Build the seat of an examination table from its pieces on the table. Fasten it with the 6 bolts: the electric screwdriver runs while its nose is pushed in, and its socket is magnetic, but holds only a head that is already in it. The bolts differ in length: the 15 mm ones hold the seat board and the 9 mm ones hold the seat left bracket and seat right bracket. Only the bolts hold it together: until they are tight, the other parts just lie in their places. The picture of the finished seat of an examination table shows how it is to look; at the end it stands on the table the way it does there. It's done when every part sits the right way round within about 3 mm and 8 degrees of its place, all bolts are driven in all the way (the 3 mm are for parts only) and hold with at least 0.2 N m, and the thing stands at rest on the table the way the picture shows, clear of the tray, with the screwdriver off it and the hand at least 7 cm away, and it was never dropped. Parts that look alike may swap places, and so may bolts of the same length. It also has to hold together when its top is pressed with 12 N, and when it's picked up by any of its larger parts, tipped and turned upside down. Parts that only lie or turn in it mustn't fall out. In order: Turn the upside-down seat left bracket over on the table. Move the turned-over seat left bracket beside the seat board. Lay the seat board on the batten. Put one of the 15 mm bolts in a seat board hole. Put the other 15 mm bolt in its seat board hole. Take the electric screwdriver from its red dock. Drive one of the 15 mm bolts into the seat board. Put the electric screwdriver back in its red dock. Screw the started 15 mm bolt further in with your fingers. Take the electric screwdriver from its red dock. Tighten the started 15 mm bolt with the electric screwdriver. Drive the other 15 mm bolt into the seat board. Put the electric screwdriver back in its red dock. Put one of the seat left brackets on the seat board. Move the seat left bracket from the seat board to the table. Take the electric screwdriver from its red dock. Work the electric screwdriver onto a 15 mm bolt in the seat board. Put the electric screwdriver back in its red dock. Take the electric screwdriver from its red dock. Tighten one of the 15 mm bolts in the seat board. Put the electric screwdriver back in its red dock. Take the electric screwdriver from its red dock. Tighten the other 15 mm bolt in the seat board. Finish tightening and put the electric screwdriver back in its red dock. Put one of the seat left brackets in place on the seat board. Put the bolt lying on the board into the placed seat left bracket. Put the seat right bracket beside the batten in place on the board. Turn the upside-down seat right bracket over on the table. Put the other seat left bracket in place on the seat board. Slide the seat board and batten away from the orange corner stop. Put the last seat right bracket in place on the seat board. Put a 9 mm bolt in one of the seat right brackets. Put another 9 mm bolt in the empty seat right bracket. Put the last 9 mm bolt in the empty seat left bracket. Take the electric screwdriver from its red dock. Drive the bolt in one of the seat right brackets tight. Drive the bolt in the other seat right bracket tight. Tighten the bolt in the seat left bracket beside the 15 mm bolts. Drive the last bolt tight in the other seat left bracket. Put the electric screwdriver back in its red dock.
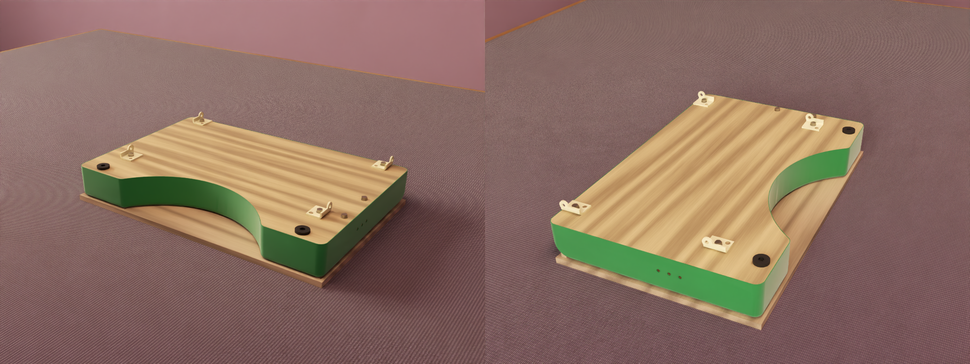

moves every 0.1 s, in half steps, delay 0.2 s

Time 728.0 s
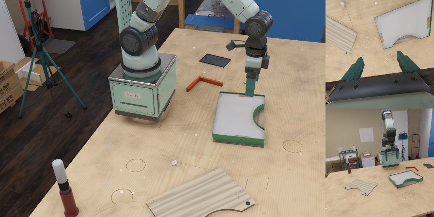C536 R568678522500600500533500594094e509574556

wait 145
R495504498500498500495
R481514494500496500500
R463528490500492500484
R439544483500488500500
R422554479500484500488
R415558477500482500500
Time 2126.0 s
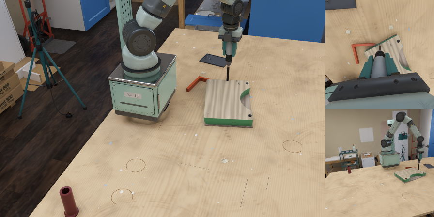C536 R565702630502600503591500458032e523581597

hold
hold
hold
hold
hold
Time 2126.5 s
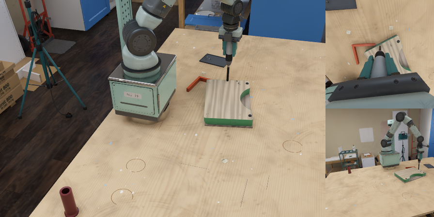C536 R565702630502600504591500458032e522581597

R497504499
hold
hold
hold
hold
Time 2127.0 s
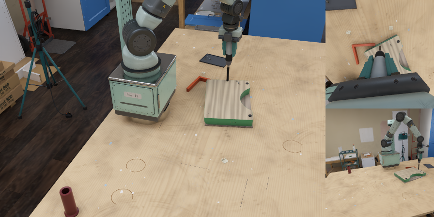C536 R565702630502600504591500458031e522581596

hold
hold
hold
R497506499
hold
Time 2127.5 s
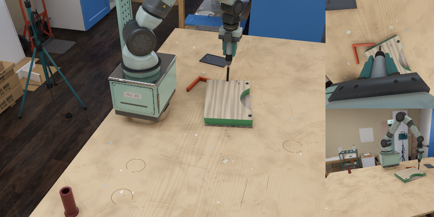C536 R565702630502600504591500458032e522581597

R499504498
hold
hold
hold
hold
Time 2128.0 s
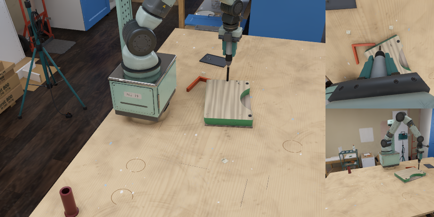C536 R565702630502600504591500458032e522581597

hold
hold
hold
hold
hold
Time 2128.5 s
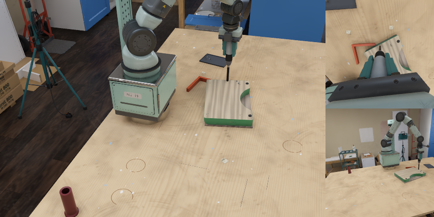C536 R565702630502600504591500458032e522581597

hold
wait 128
R498504501
R498502501
hold
hold
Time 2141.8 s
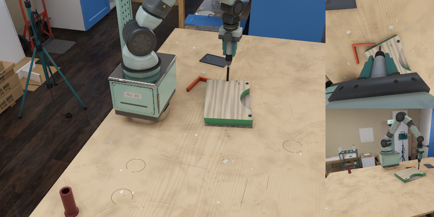C536 R565702630502600503591499458032e522581597

R497502499
R497500499
hold
R498500501
hold
hold
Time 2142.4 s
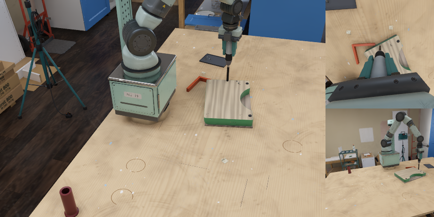C536 R565702630502600503591499458032e522580597

hold
hold
hold
hold
hold
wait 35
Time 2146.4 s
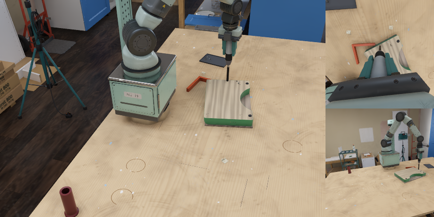C536 R565702630502600503591499458032e522580597

R500500500
hold
R498498501
hold
R497496499
hold
R500494500
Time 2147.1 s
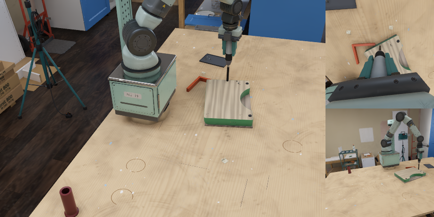C536 R565702630503600503591499458032e522580597

R500494500
R500492500
hold
R500494500
R500492500
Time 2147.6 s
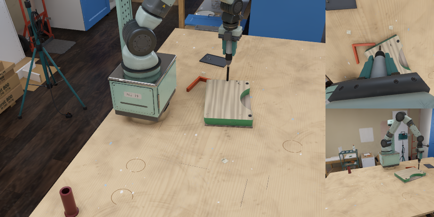C536 R565701630502600503591500458032e521580597

R500488500
R500486500
R501484502
R500484500
R500488500
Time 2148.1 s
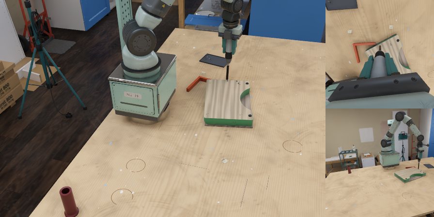C536 R565699630501600503591500458032e520579596

hold
hold
hold
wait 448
R497490499
R493472492e484486484
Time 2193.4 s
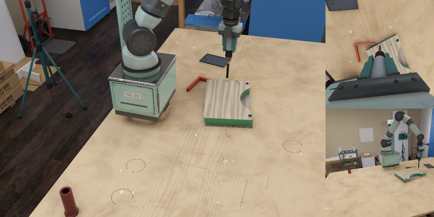C536 R565697630501600503591500458032e519578596

R481460477500504500500
R459464449500512500500
R441476428500518500500
R433484413498520501500
R435488406498520501500
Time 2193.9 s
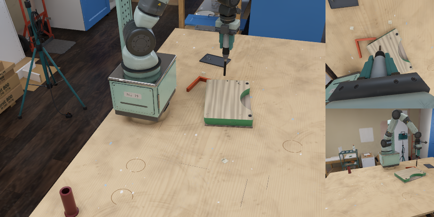C536 R557690621502600503587500451032e509571590

R443490399498522501500
R451492392501524502500
R463492388501526502500
R471490387498524501500
R473492387498522501500
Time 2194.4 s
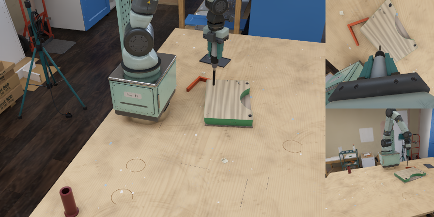C536 R543688595502600503576500435032e494565581

R473494388498520501500
R475494388498518501500
R475492386498516501500
R471492387500514500500
R462492392500514500500
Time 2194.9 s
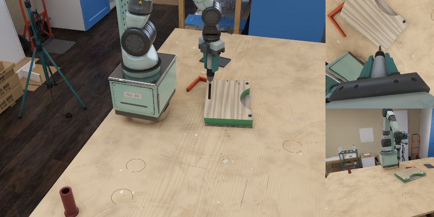C536 R536686566502600502563500423032e487563575

R452492398498514501500
R442494402498514501500
R433494407498514501500
R426496411499514503500
R423496413499512503500
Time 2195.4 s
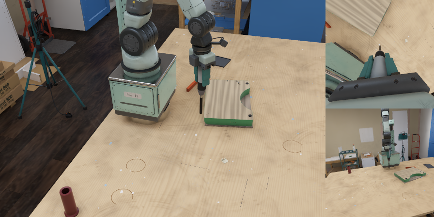C536 R523685540503600501553500415032e482562570

R419494414500512500500
R412490419500512500500
R405490428499514503500
R400492440499516503500
R398494451498516501500
